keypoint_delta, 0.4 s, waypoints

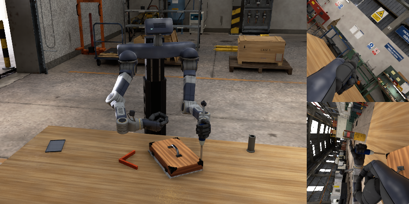R 58 659 1543, 68 -32 66, 72 39 -57, 0, tips 17 40 106, 20 51 107, 7 45 63, -10 43 56, -22 42 51. L 195 686 1415, -77 -5 -63, -64 11 76, 0, tips 55 -100 78, 22 -32 66, 5 -33 71, -11 -31 70, -29 -45 76. Base. Camera 946, 0 35 93, 100 1 0

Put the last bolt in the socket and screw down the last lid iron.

R500499501t500503499i500497499m500500500r500500500l500499500 L497501503498502502498502502t500500500i500497496m500496493r499497494l500500498 B500501500
